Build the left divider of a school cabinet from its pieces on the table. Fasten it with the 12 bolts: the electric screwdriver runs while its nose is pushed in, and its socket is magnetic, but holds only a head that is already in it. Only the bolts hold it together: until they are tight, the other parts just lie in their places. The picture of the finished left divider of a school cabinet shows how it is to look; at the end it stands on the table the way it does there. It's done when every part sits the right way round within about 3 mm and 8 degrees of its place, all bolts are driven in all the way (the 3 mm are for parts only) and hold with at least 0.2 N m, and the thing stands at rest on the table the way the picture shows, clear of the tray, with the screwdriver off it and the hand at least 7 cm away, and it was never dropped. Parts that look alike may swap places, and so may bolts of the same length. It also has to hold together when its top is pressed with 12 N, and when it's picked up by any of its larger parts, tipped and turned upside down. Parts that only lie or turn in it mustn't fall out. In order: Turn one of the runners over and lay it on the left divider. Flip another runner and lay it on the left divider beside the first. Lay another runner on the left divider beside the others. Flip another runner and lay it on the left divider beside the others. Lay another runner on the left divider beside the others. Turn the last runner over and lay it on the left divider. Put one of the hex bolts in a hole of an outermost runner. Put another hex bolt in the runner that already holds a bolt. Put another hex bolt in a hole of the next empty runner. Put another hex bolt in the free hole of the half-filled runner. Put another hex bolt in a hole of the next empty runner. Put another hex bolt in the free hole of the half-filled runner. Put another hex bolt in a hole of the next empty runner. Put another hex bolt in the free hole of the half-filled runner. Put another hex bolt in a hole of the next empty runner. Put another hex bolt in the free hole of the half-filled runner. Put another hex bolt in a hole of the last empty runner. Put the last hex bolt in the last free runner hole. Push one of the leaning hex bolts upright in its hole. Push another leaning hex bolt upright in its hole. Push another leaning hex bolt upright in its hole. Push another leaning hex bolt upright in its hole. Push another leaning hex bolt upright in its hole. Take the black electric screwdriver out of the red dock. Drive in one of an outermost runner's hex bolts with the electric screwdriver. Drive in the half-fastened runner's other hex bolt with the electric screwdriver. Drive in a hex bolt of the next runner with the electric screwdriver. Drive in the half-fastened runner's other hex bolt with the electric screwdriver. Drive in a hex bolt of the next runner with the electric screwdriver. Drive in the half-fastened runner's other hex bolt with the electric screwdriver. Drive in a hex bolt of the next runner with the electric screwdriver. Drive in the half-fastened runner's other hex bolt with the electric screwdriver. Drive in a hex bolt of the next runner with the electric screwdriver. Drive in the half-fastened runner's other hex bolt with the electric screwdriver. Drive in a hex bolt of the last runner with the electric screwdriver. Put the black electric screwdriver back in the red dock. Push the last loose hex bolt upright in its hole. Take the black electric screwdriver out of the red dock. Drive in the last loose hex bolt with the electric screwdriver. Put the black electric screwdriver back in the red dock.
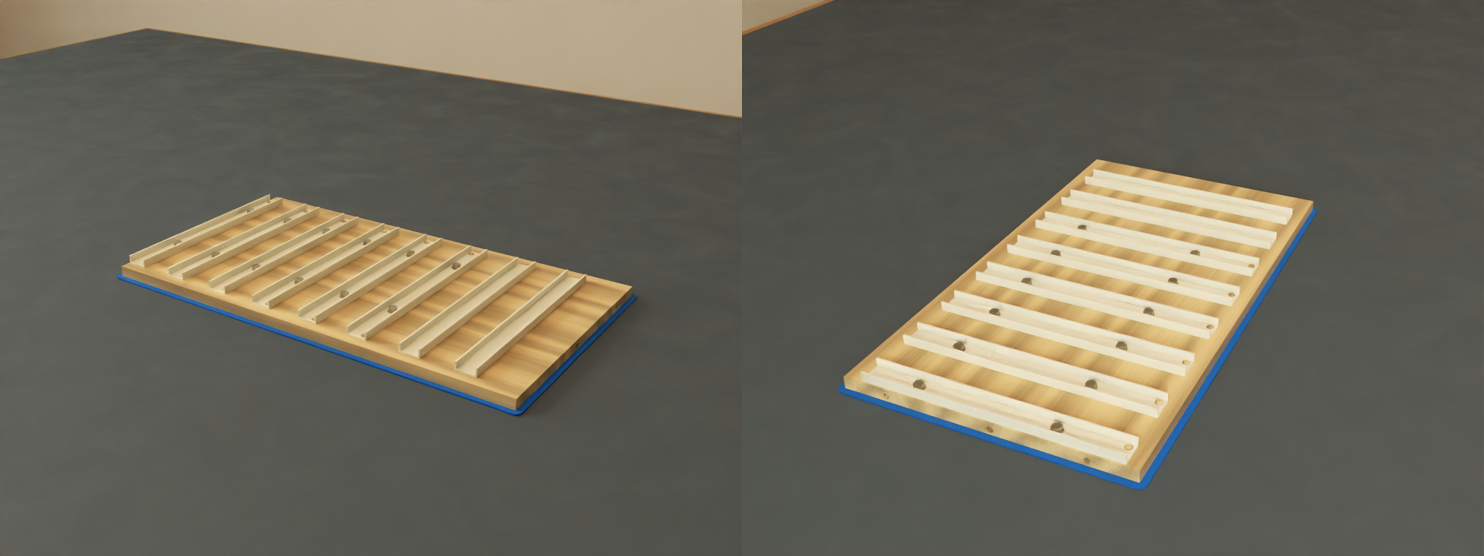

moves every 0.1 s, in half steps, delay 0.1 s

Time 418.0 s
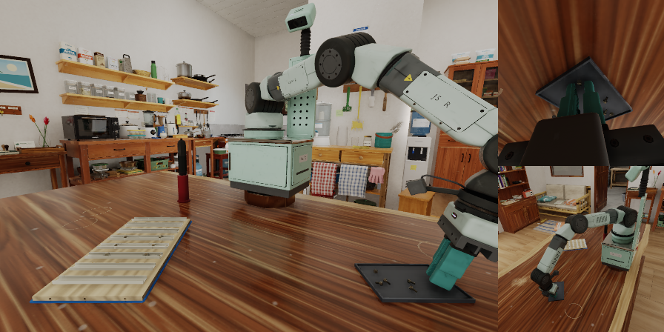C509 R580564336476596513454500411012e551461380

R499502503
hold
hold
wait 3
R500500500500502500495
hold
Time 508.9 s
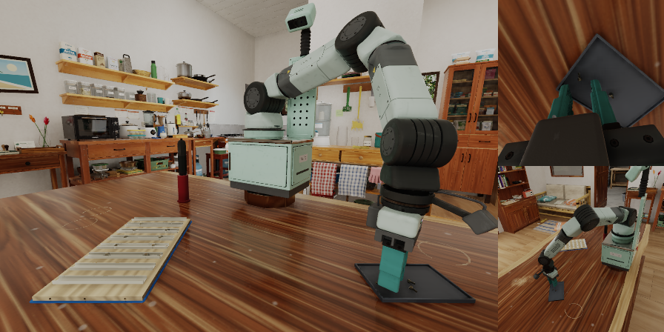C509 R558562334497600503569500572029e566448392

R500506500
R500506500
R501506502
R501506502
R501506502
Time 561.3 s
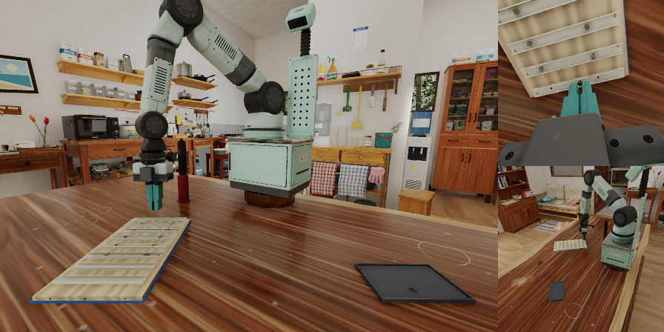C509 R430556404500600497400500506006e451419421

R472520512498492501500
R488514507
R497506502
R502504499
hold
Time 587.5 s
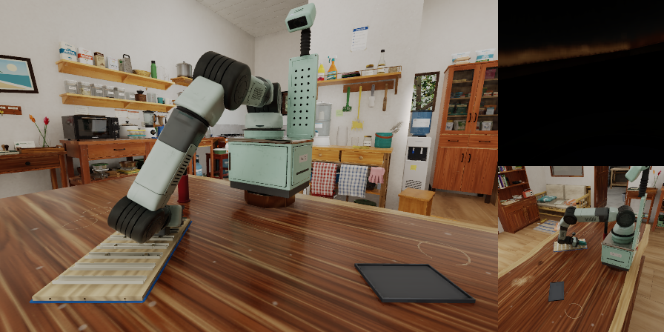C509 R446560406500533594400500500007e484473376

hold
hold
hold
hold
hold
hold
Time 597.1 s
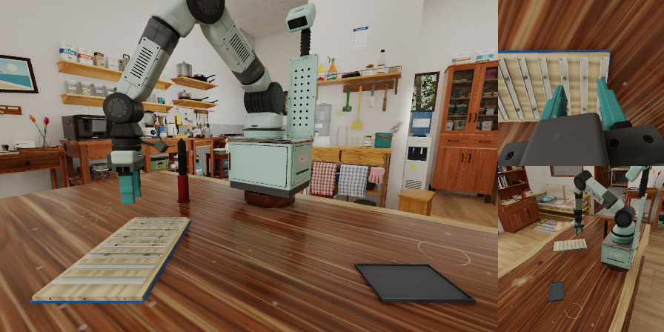C509 R422549393500600500491500600030e467423400

R516560504500542500500
R511548503500532500500
R507536500500522500500
R504522500500512500500
R502510499
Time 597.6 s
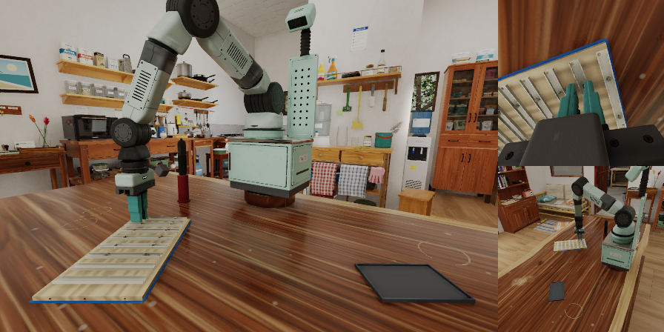C509 R425561393500600500518500598012e464431397

hold
hold
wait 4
R502504499
R502506499
R500506500
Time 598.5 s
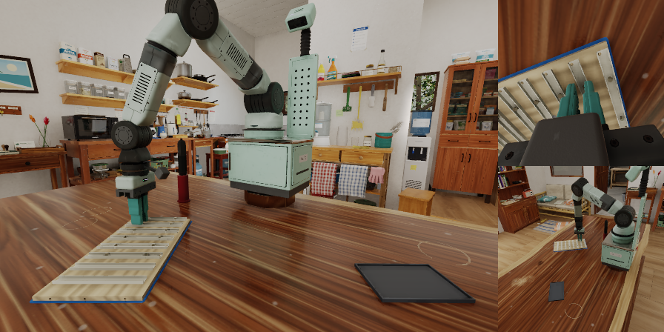C509 R425562393501600500518500598012e464431397

hold
R501502502
R500504500
hold
hold
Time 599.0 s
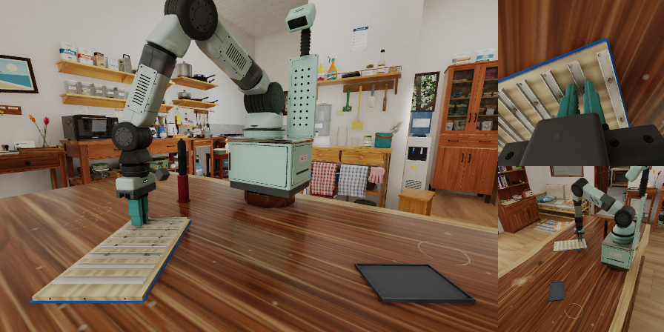C509 R425562393500600500518500598012e463432397

R500504496
R499504494
R499504494
R498506497
R498506497
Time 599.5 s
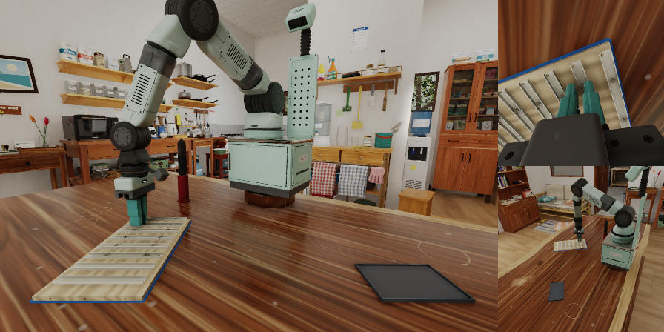C509 R425562392500600500518500598012e464432396

R498504497
R501502497
R502500499
R502498499
R500496500
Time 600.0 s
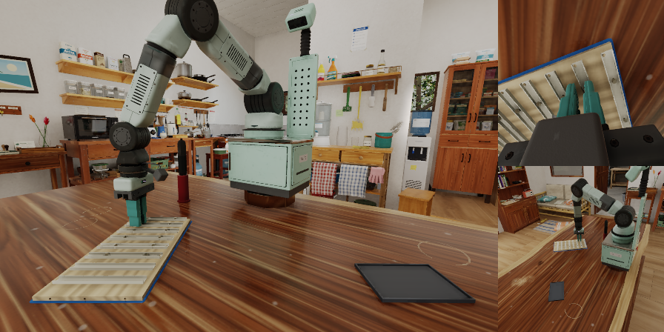C509 R425562392500600500518499598012e464432396

hold
hold
hold
hold
hold
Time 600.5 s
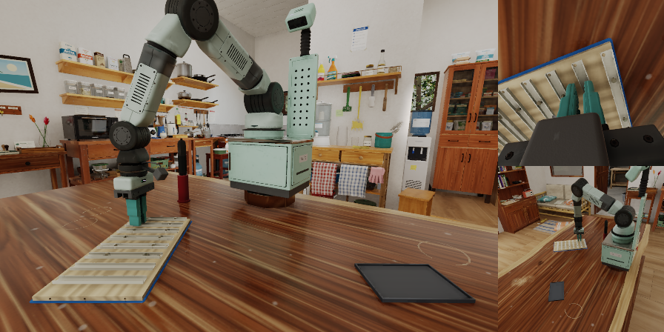C509 R425562392500600500518500598012e464432396

hold
hold
R502494499498502501500
R500486496498504501500
R499482487500510500500
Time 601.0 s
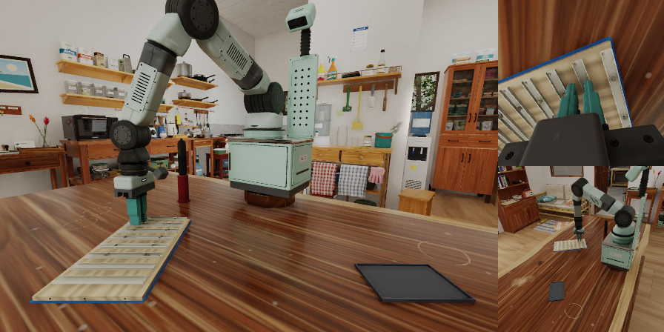C509 R425560392500600499520501598012e464430397

R500482472502520499500
R502486457500532500500
R504492449500540500500
R505500439500548500500
R504506432500552500500
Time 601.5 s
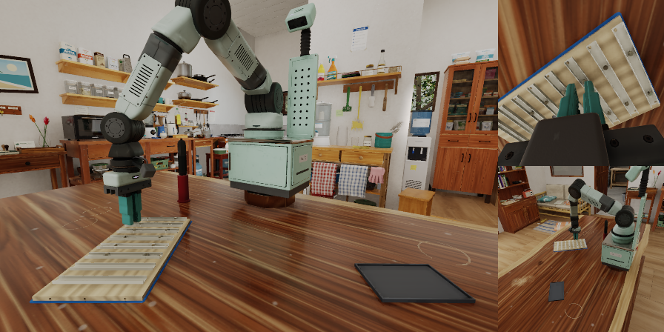C509 R425557380500600500549500587012e474434389

R505512434500548500500
R505514443500542500500
R503516458500532500500
R499514475500522500500
R497510488
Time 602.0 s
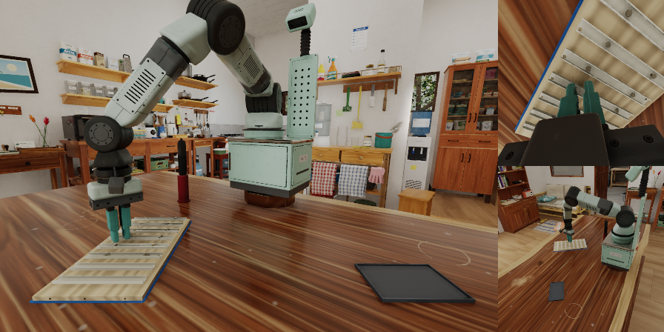C509 R426561367501600500575499566012e480442383

R500508496498504501500
hold
hold
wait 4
R498502501
R498504501
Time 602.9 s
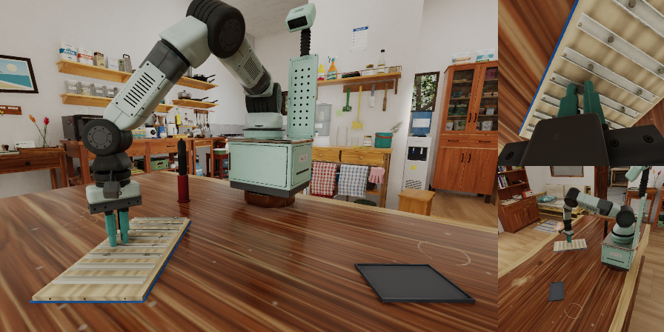C509 R426562366500600499577500564012e480444382

Re506508494
R500504500
hold
R501504502
R504504502
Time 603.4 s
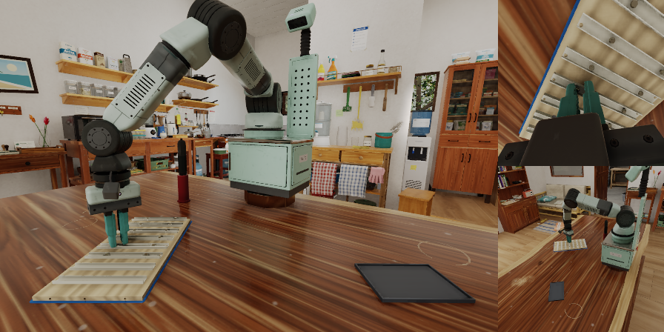C509 R426562366500600499577500564012e481445381

hold
R504504502
R504504502
R505504504
R505504504
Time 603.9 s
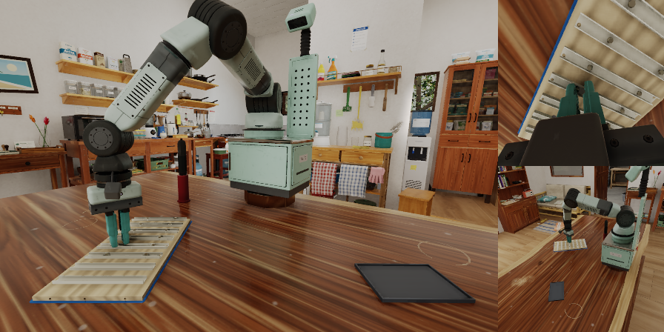C509 R426562367500600499577500564012e481445381

R505502504
hold
hold
R500500500
R500498500
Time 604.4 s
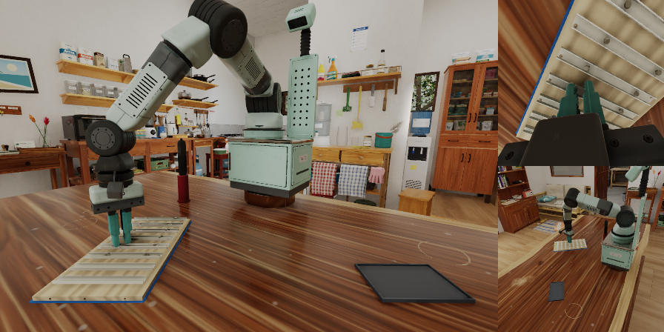C509 R427562367500600499577500564012e481444381

R500496500
hold
hold
hold
hold
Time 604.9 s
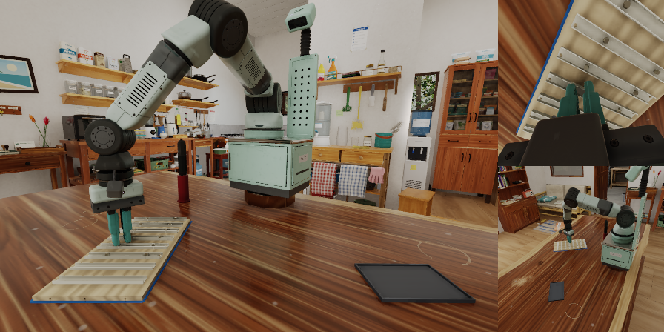C509 R427562367500600499577500564012e481444381

hold
hold
R500498500
R500492500
R498484504500498500500
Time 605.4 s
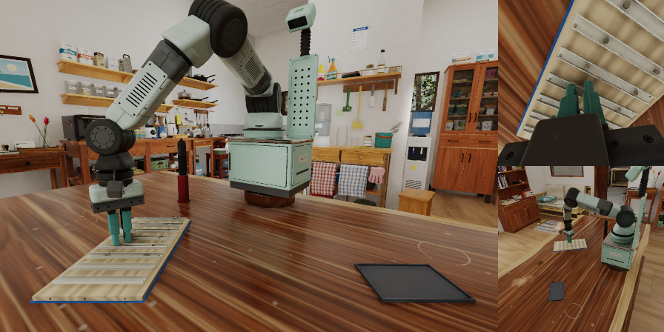C509 R427562367500600499577500564012e481444381

R493478511500494500500
R484476524500488500516
R473478537500480500500
R468484547501474502500
R468492547500474500500
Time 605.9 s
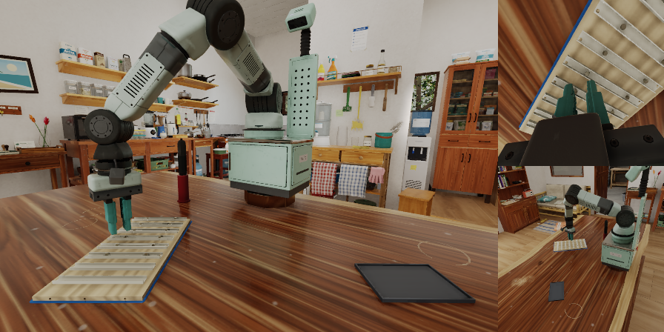C509 R424556372500600499571500570026e479439384

R474498539502478499500
R477498528500484500500
R489500513500490500500
R495500508
hold
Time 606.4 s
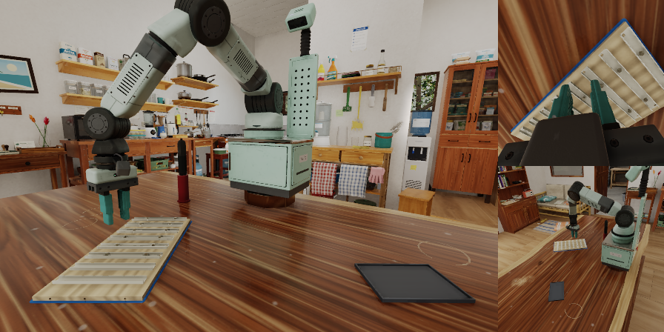C509 R417555381500600500557500582028e471436389

hold
hold
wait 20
R503502498500502500500
R512506493500504500500
R523512488500506500500
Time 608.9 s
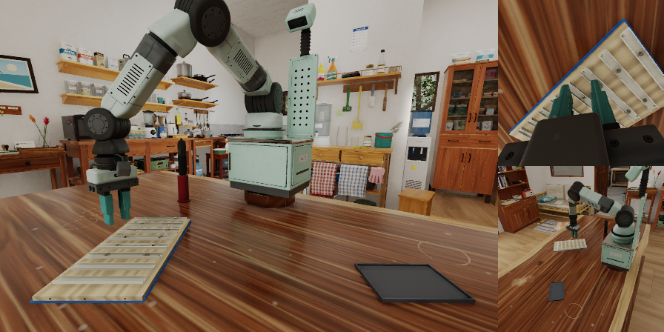C509 R418556381500600500558500582028e472436389

R532518483500510500500
R534524482500510500484
R529524482500508500500
R519518489500506500500
R509510495500504500500
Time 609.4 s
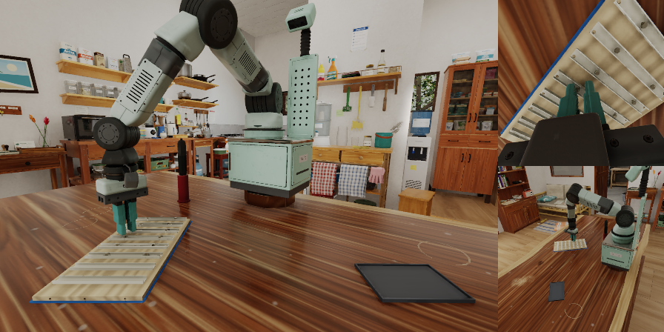C509 R425561377500600500564500577012e476438386

R501504497
hold
R500500500
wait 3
R499500498
R499502498
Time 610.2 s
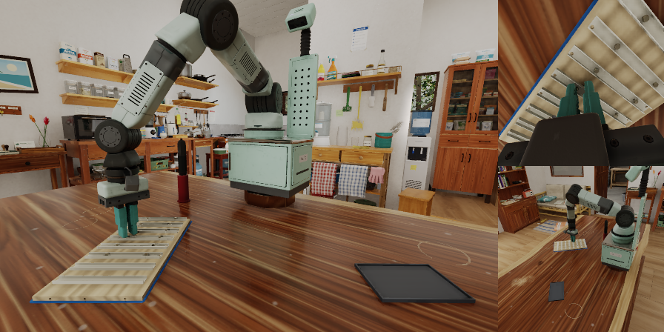C509 R426562376500600500565500576012e476439385

hold
R500502500
R500504500
hold
hold
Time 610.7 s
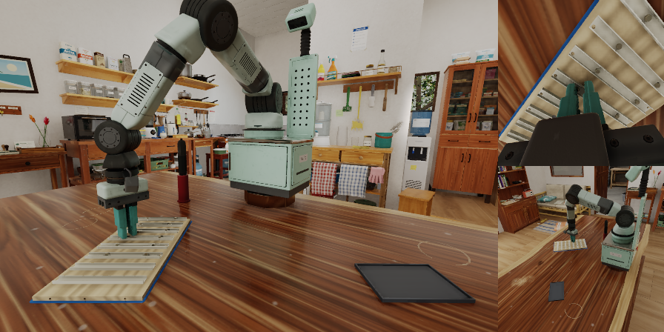C509 R426562376500600500565500576012e476440385

R501502502
R503502501
R504502502
R504502502
hold
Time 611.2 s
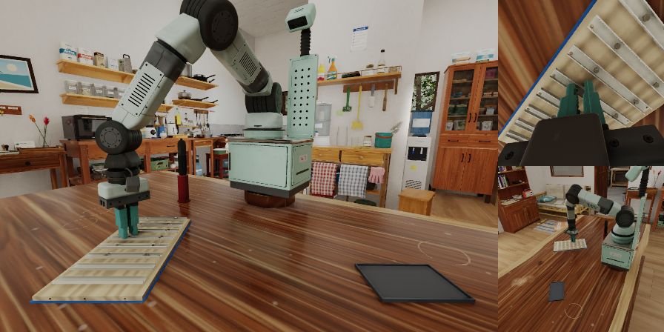C509 R426562376500600500565500576012e476439385

R502502503
R503504505
R502502503
R501500502
R501498502
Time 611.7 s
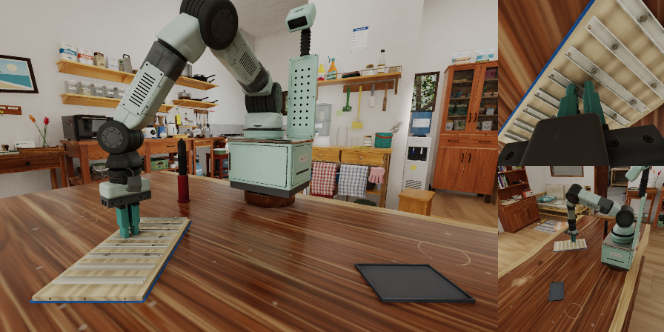C509 R427562377500600500565500576012e476439385

R501496502
R500496500
hold
hold
hold
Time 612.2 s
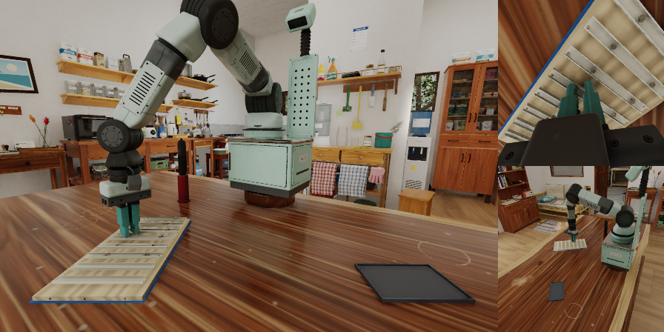C509 R427562377500600500565500576012e476439386

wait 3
R500494500
R501488502500498500500
R509482507500494500500
R519480516500486500500
R529482529500476500500
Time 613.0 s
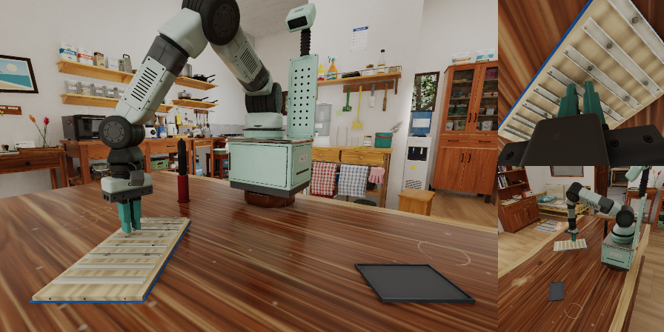C509 R429558379500600500561500580012e477434387

R539488542500468500500
R549498550500462500500e491460528
R553504552500458500500
R547512547500462500500
R537516538500468500500
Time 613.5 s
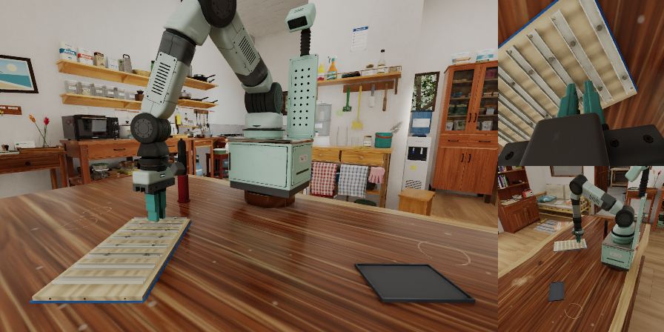C509 R441558391500600499530501595012e473424395

R527518526502478499500
R519516516502486499500
R511512510
R505506504
hold
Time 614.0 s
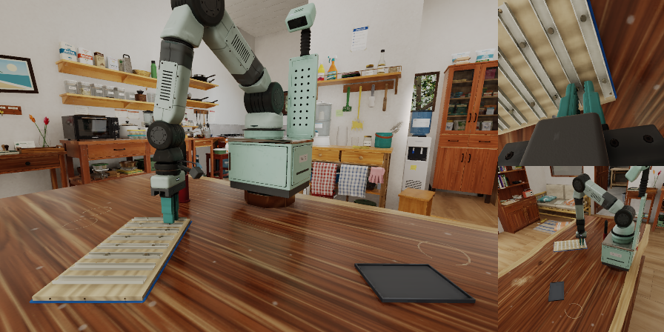C509 R446562396500600500518500598012e467424399

R501502497
hold
R500500500
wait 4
R498502501
R498504501
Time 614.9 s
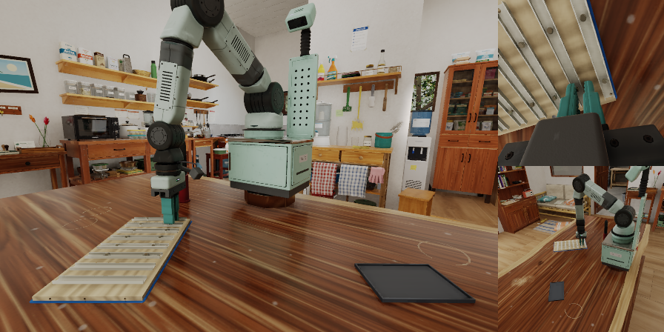C509 R446562395500600500519500598012e467424399

R500504500
hold
R503504501
hold
R504504502
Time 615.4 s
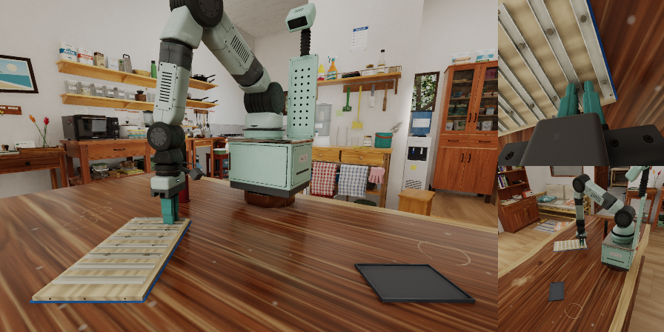C509 R446562395500600500519500598012e466425399

hold
R502502503
R502502503
R503502505
hold
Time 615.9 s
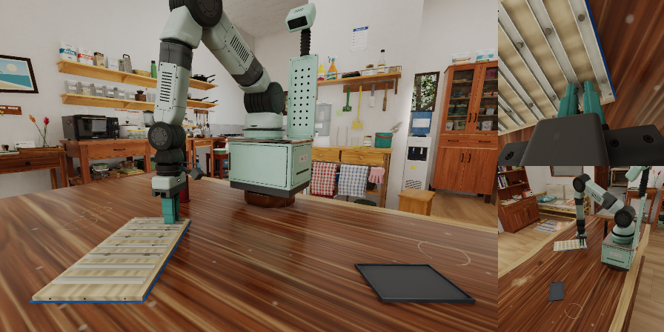C509 R446562396500600500519500598012e466424400

R502500503
R501498502
R500496500
R500494500
hold
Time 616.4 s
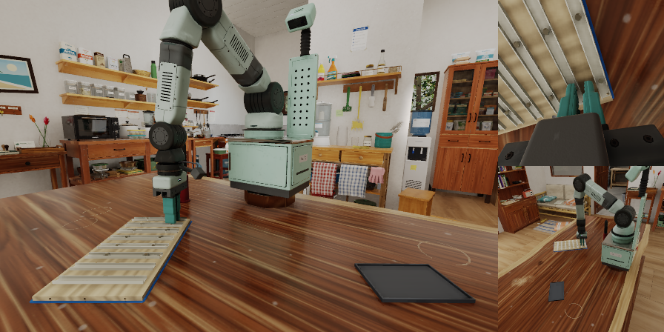C509 R446562396500600500519500598012e466424400

hold
hold
hold
hold
hold
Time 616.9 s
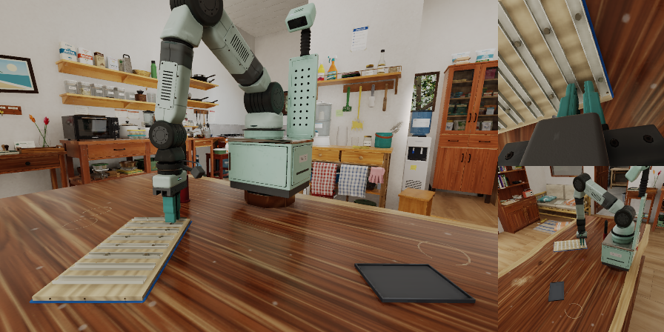C509 R446561397500600500519500598012e466424400

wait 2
R500496500
R501488497500498500500
R497470490500492500500
R490450483500486500540
R479434473500476500540
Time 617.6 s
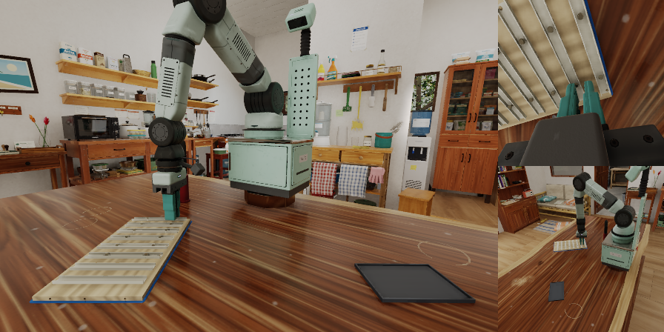C509 R446557395500600500515500599012e472419399

R473422463500464500540
R468414454500456500532
R465410449500452500500
R466420451500454500500
R470436455500458500500
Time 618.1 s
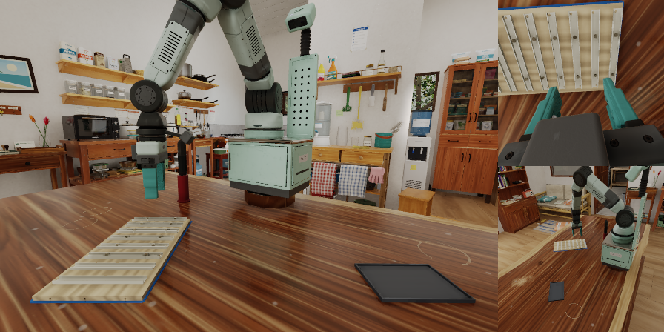C509 R439537385500600500483500598061e483411400

R477454465500468500500
R486472480500480500500
R494486490500488500500
R498496497
hold
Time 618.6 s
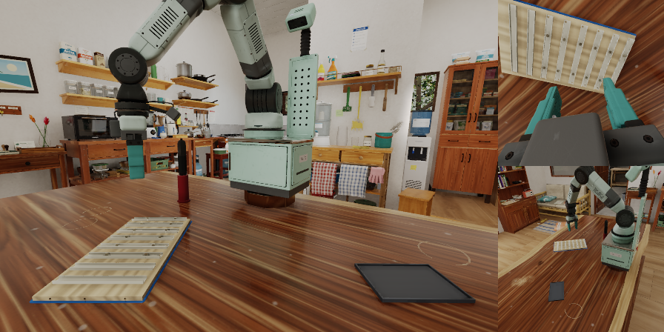C509 R434526378500600500457500591061e485408403

hold
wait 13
R502502499
R504510495e504508488
R509524492500502500500
R517546485
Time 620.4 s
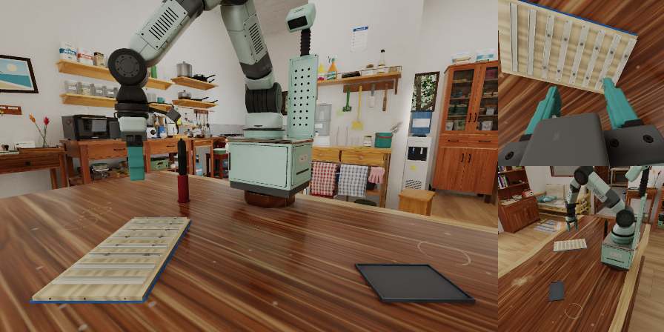C509 R434528377500600500458500591061e485410401

R524564478500504500460
R530584473500504500460
R534596470500504500460
R532594472500504500465
R527584475500504500500
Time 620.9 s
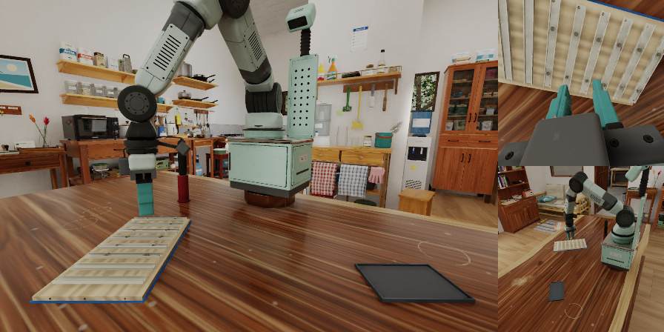C509 R441548371500600500461500592025e483421393

R518566480
R511548487498502501500
R503526493
R501514497
hold
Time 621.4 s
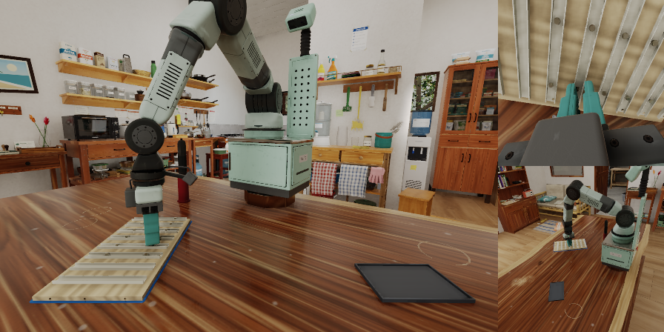C509 R445562367500600500463500593012e481432386

hold
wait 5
R501502502
hold
hold
R498502501
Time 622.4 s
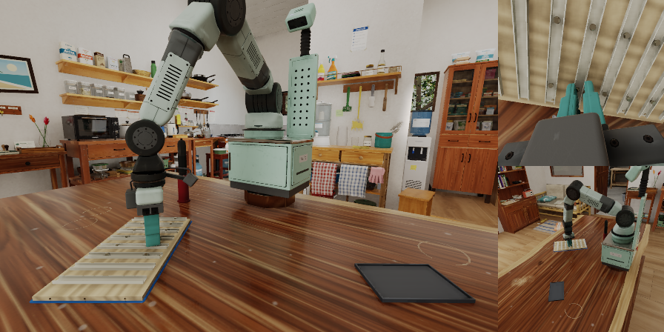C509 R445562367500600500463500593012e481433386

hold
R498502501
R499502503
hold
R500502504
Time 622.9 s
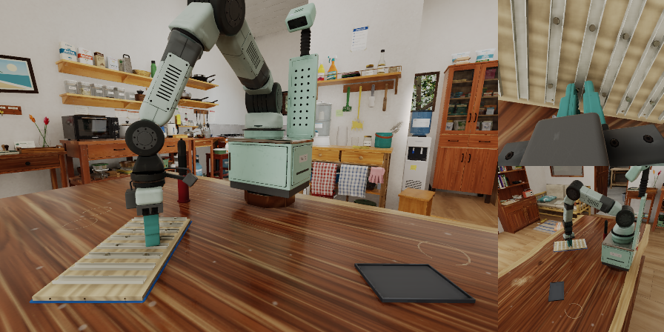C509 R445562367500600500462500593012e480432387

hold
R498502504
R498500504
hold
R499498503
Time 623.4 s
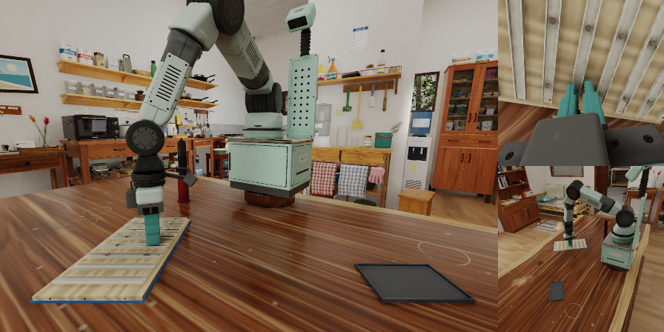C509 R445562368500600500463500593012e480432387

hold
R500496500
R502496499
hold
hold
